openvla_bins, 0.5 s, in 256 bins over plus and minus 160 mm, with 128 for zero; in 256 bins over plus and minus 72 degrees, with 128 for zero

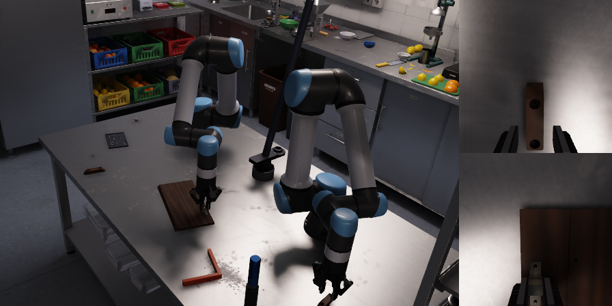R -97 207 1828, -7 86 50, -94 12 -33, 14. L 310 430 1446, -6 86 50, -72 -38 58, 35. Camera 1892, 5 -87 -50

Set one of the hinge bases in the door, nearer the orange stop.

128 129 128 128 128 128 83 128 128 128 128 128 128 105
